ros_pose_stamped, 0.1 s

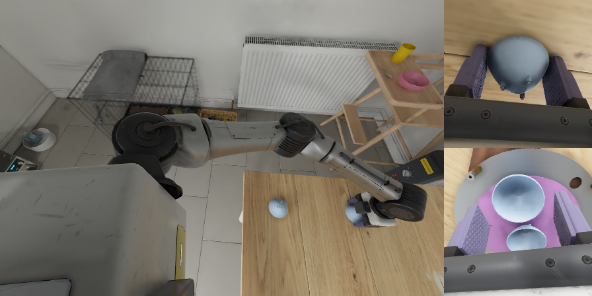R 352 -663 85, -12 -11 -99, -72 70 1, 76. L 639 125 12, 0 -1 -100, -17 -99 1, 66. Base. Camera 165 66 632, 4 49 -87, 100 -8 0
right_pose: {position: {x: 0.3519, y: -0.6628, z: 0.0846}, orientation: {x: 0.387, y: -0.918, z: 0.028, w: 0.076}}
right_gripper: {position: 0.0763}
left_pose: {position: {x: 0.6391, y: 0.1251, z: 0.0122}, orientation: {x: 0.997, y: -0.083, z: 0.000, w: 0.003}}
left_gripper: {position: 0.0663}
base: {forward: 0.0000, left: 0.0000, turn_left: 0.000}

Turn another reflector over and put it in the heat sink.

right_pose: {position: {x: 0.3518, y: -0.6627, z: 0.0840}, orientation: {x: 0.387, y: -0.918, z: 0.028, w: 0.076}}
left_pose: {position: {x: 0.6393, y: 0.1244, z: 0.0102}, orientation: {x: 0.996, y: -0.084, z: 0.000, w: 0.002}}
left_gripper: {position: 0.0615}
base: {forward: 0.0001, left: -0.0001, turn_left: 0.000}
